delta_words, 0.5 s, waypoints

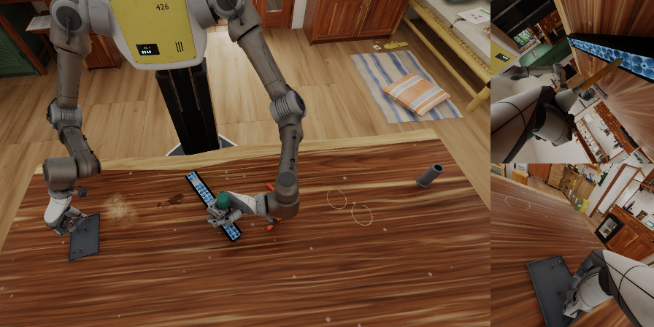R -596 833 314, 12 99 1, -63 8 -78, 0, tips 18 40 122, 19 62 124, 7 47 80, -11 44 72. L -124 693 262, -75 4 -66, 66 -4 -75, 0, tips 22 -63 116, 22 -40 74, 6 -39 73, -10 -36 67. Base. Camera 869, -2 83 56, 100 2 0

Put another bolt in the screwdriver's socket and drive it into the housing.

R right 0t500500500i500500500m499500500r500500499 L right 1 down 1 near 2 tipaway 0t501492495i501493487m500489491r499491492 B500500500
